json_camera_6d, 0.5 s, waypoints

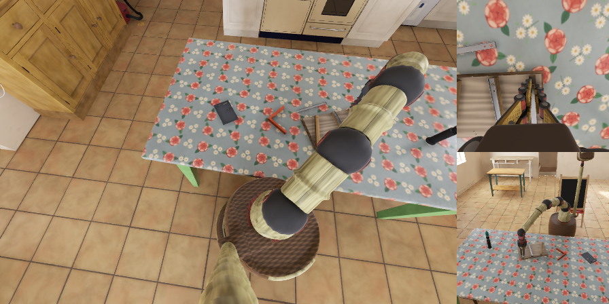R 703 -245 979, 2 40 92, 98 -21 7, 5. Base. Camera 1623, 0 -40 -92
{"arm": {"position": [0.703, -0.245, 0.979], "rotation": [-0.217, -0.893, 0.395, 0.976, -0.205, 0.073], "gripper": 0.005}, "base": [0.000, 0.000, 0.000]}

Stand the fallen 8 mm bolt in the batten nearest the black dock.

{"arm": {"position": [0.702, -0.242, 0.985], "rotation": [-0.217, -0.893, 0.395, 0.976, -0.205, 0.073], "gripper": 0.005}, "base": [0.000, 0.000, 0.000]}
